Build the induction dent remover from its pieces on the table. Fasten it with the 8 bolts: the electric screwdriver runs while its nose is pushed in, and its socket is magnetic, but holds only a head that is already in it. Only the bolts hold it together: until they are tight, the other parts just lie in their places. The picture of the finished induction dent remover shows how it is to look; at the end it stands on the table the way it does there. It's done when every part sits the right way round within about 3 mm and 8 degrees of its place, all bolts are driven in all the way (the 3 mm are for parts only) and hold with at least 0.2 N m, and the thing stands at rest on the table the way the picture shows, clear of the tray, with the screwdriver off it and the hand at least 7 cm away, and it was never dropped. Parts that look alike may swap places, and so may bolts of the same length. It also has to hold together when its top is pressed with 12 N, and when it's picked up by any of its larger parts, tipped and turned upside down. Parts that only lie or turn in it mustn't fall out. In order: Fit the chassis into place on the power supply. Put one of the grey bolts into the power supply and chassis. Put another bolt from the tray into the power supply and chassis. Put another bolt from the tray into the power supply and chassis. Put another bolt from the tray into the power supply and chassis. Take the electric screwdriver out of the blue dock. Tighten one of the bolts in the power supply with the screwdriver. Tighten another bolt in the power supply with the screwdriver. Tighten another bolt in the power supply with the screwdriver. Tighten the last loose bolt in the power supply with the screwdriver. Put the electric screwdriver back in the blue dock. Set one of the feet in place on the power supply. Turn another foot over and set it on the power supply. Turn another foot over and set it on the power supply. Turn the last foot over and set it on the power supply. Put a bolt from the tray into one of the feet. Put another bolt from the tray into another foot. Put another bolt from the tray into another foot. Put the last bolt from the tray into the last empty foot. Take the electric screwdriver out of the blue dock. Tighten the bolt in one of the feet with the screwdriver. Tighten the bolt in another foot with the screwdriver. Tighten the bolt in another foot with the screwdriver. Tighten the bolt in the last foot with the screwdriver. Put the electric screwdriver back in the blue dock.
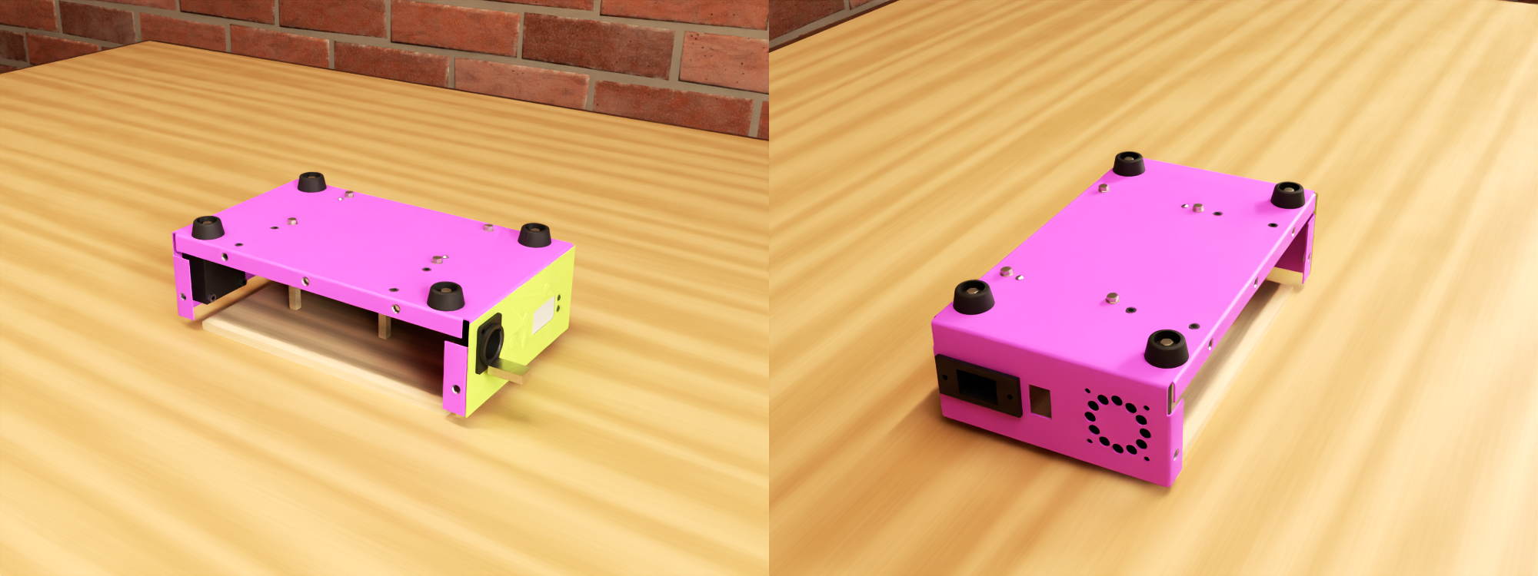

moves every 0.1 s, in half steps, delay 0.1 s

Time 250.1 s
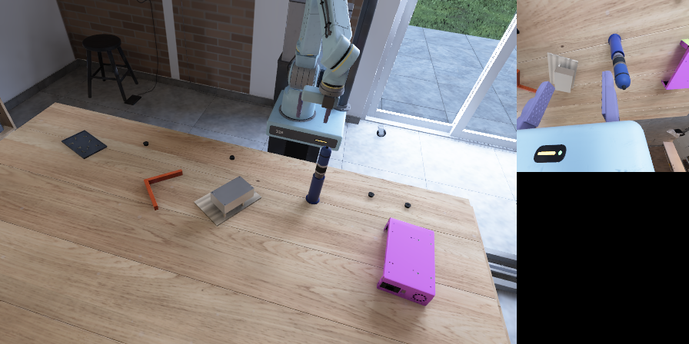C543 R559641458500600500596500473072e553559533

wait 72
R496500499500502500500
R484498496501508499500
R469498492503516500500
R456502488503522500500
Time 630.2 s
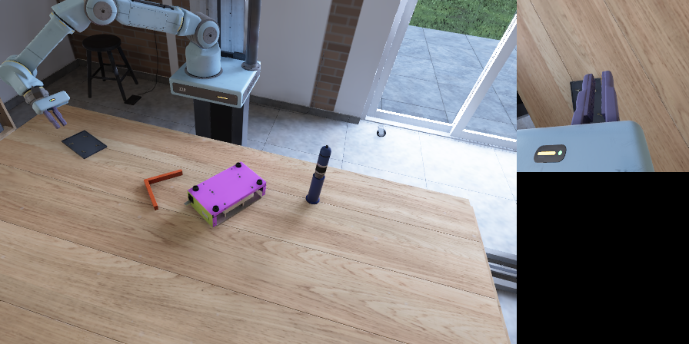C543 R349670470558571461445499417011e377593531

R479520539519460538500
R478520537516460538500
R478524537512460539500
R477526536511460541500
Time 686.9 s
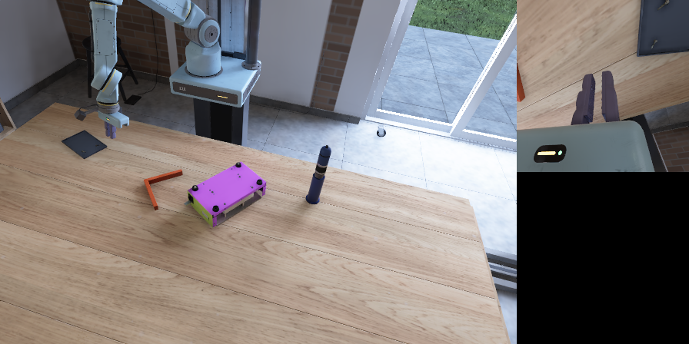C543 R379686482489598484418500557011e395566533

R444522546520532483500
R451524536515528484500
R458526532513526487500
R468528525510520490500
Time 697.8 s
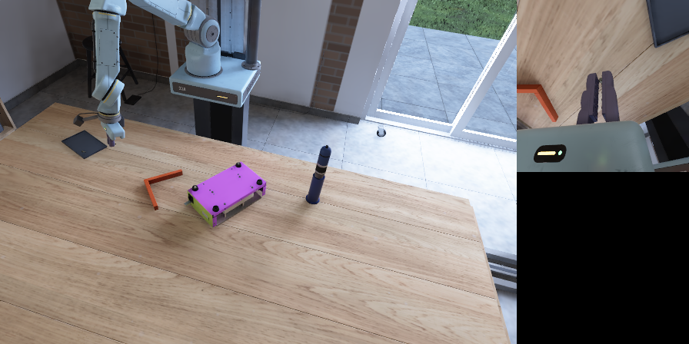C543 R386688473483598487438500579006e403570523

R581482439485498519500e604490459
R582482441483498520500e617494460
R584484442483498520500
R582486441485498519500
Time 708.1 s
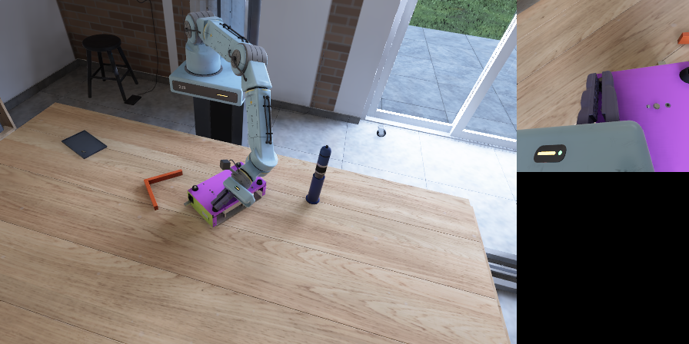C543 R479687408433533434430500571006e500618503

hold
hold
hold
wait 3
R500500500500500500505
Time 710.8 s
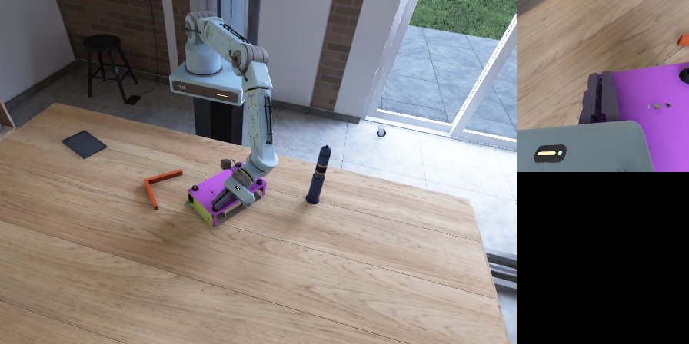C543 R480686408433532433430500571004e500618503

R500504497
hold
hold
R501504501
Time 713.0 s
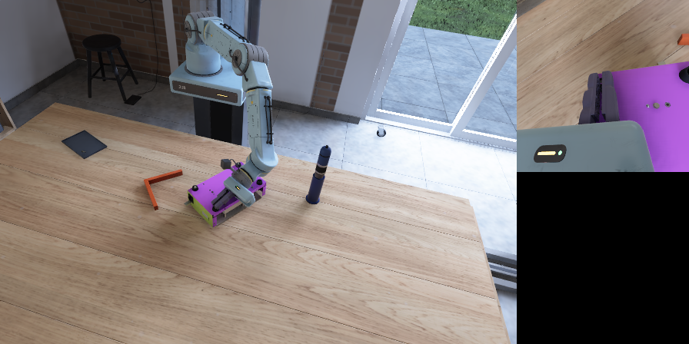C543 R480686408433532433430500571004e500618503

hold
R497502500
R497500503500500500492
R497494503
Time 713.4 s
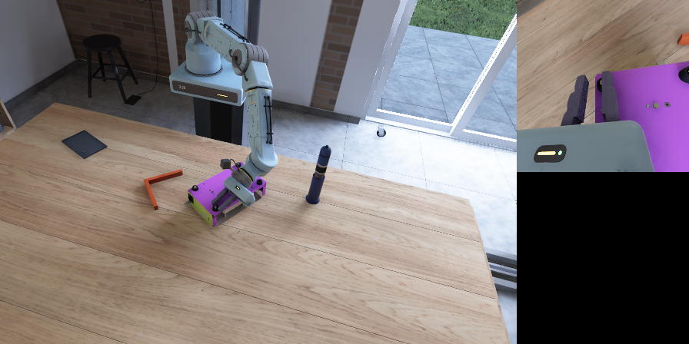C543 R480686408433532433430500571020e500617503

R500484500
R501482499
R500490500
hold
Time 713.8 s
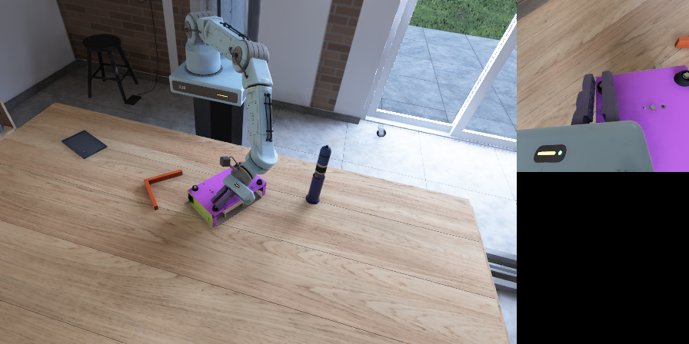C543 R479684408433532433430501571011e501615503

hold
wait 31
R494494503503500497500
R486486509507500493500
R471482516511502488500
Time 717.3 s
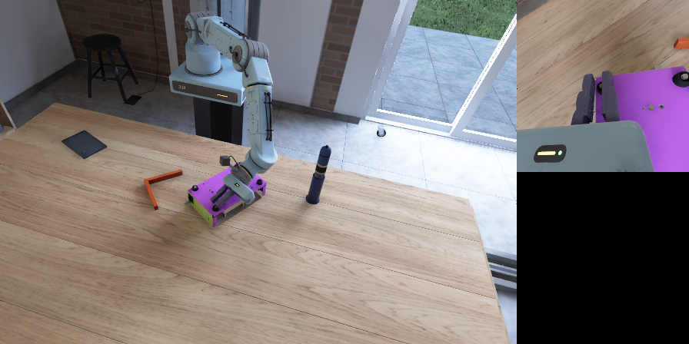C543 R478683409433534434430500571011e500611503

R457486525515502484500
R443490534521502478500
R434492539525504474500
R426494545526506473500
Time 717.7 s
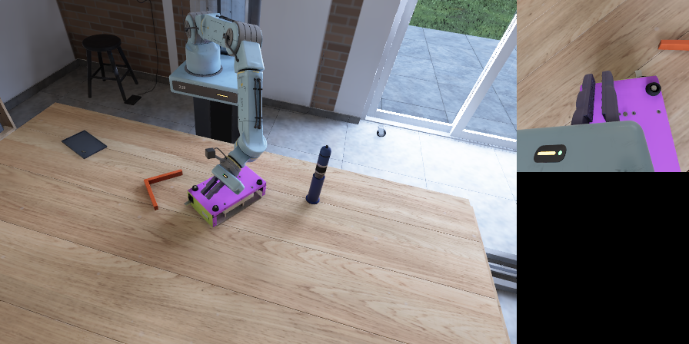C543 R468680415438551440431500572011e489595503

R419498552528506471500
R415500554528508468500
R412500554528510468500
R415502551524510470500
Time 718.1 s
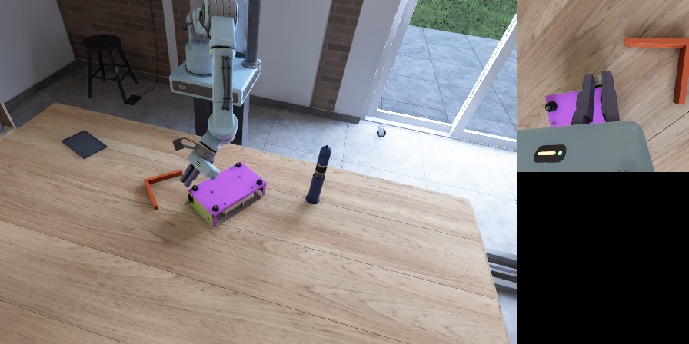C543 R450680426449574456435500576011e467580503

R416502552522512471500
R415502554522514471500
R413504555521514473500
R413504555518516473500
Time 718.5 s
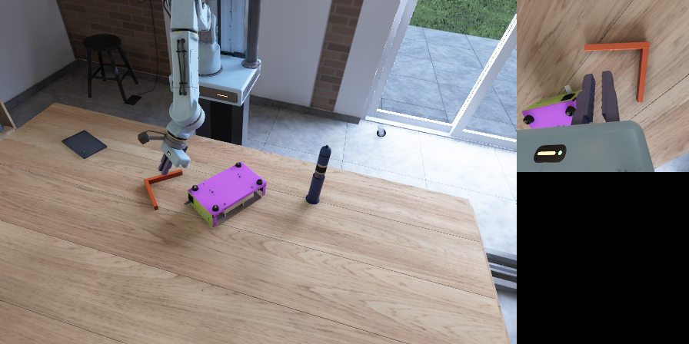C543 R434680436461588471441500580011e449574504

R413506555517518474500
R412506554515518476500
R412506551514518477500
R413508552511520480500
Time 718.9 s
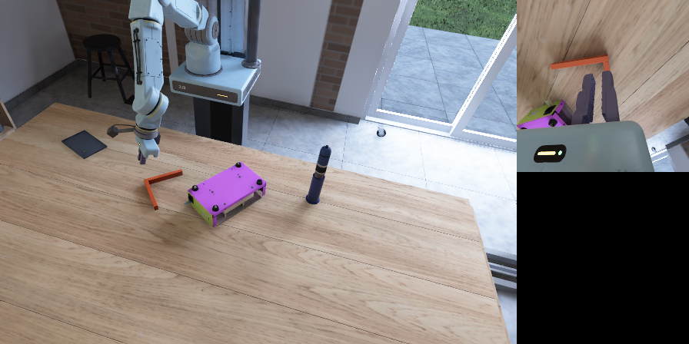C543 R416681448476596486451500587011e425572510

R415508551508522480500
R415510551508524480500
R415510551507524481500
R416512552505526486500
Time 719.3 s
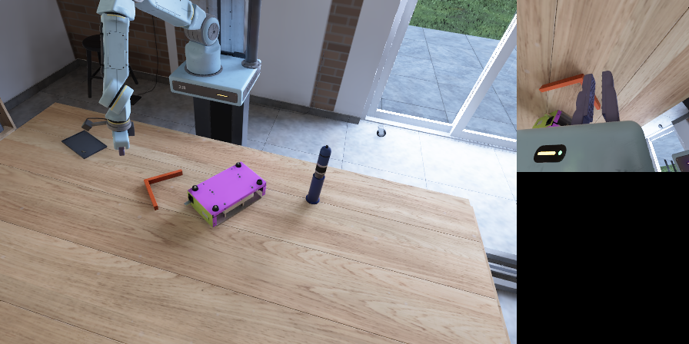C543 R394683460491600497468500595011e400574520

R415512554504526487500
R416514550503526489500
R417516548503528489500
R424518544501526490500
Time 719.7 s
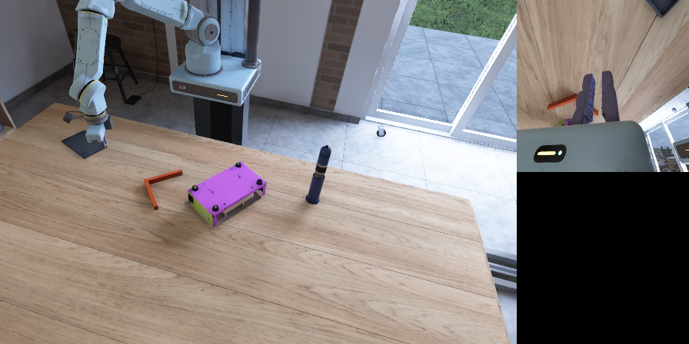C543 R376686472500600500487500599011e386578529

R431518539500524494500
R443520534500522497500
R451522528500520497500
R459524522500516497500
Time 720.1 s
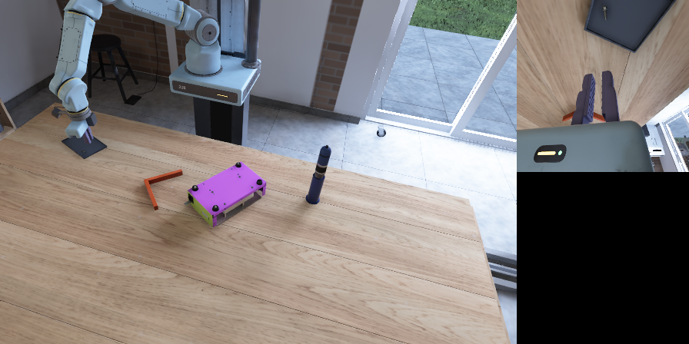C543 R363689479505600500503500600011e380581534

R468526519499512499500
R479524510500508500500
R489520506
R496512501500502500500
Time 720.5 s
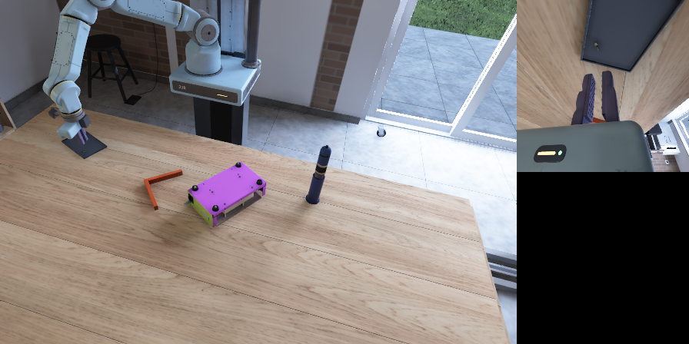C543 R356695483506600499513500599011e375586536

hold
hold
hold
hold
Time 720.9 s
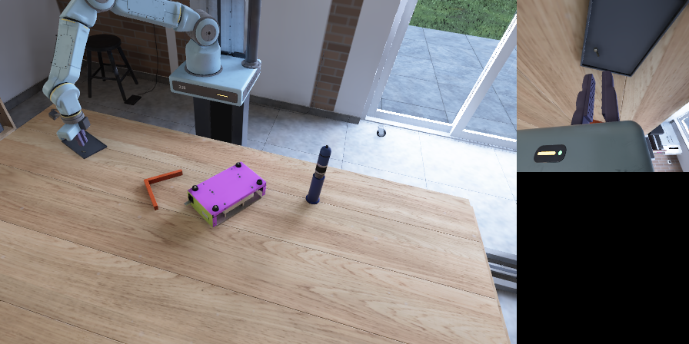C543 R355696483506600499514500599011e375587536

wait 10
R500500500500500500497
R499508499500498503500
R496520499502496507505
R494530497500494508514
R494532497500494508500
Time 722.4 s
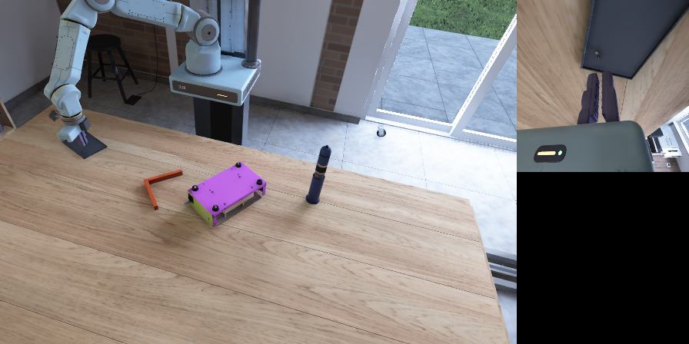C543 R355698483504600500512500599006e375588535

R496530499502496507496
R499528499
R500522500
R500514500
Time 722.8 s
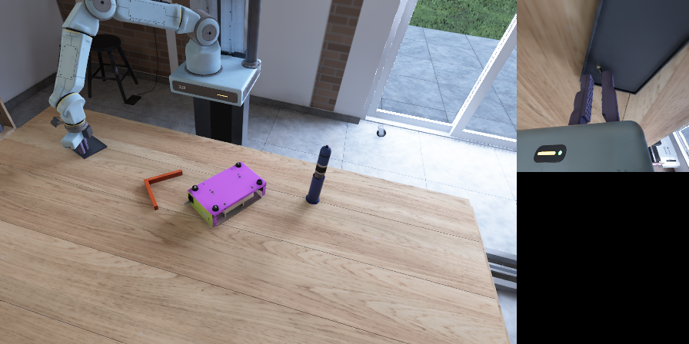C543 R354705483499600500509500600006e376592531

R501508499
R500504500
hold
hold
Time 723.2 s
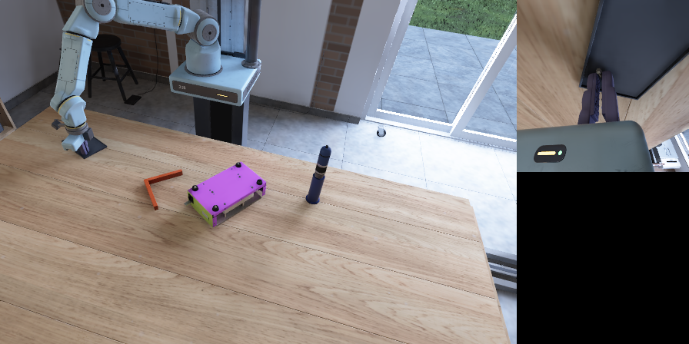C543 R354707483499600500509500600005e376594531

hold
R500502500500500500495
hold
hold
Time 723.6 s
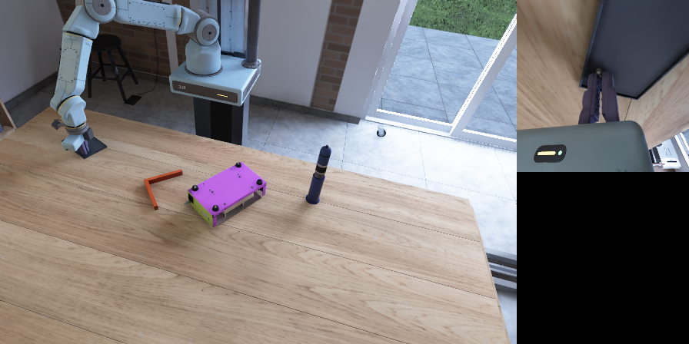C543 R354707483499600500509500600002e376594531

hold
hold
hold
hold
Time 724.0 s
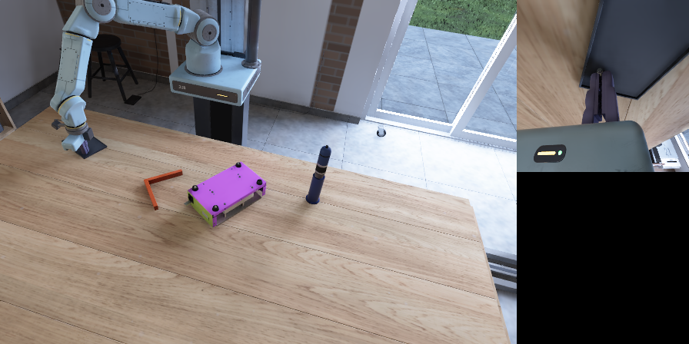C543 R354707483499600500509500600001e376594531

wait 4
R501502501
R509498503
R513496504
R513498504
R511502503
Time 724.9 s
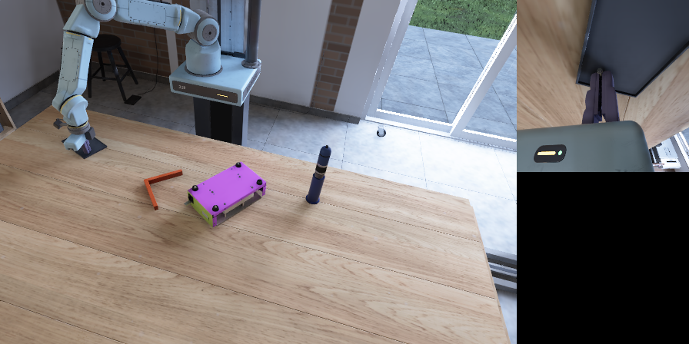C543 R356707483499600500509500600001e376592531

hold
hold
hold
hold
R500500500500500500514
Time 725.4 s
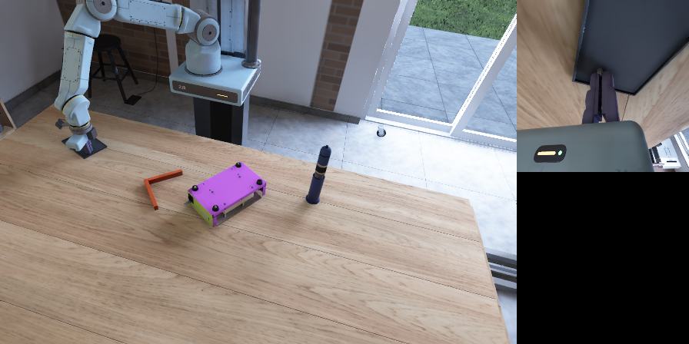C543 R357707483499600500509500600001e377592530

hold
R500500500500500500504
R501498499
R501494499
